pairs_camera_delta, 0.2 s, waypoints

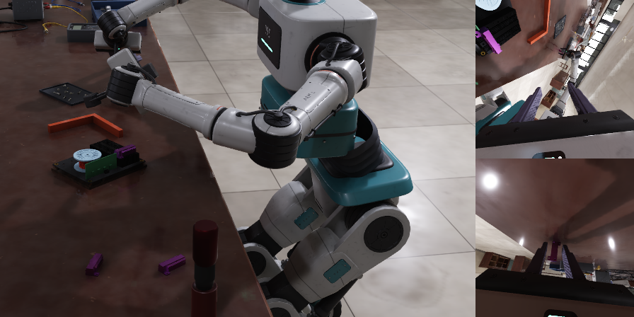R -340 -296 2360, 0 26 97, -100 -5 2, 38. L -200 -179 1693, 3 -18 98, -53 -84 -13, 68. Base. Camera 758, 4 -91 -42

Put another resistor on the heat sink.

R: position x=+0 y=+0 z=+0 rotation rx=+0.0 ry=-0.1 rz=+0.1 grip=-31 | L: position x=+0 y=+0 z=+0
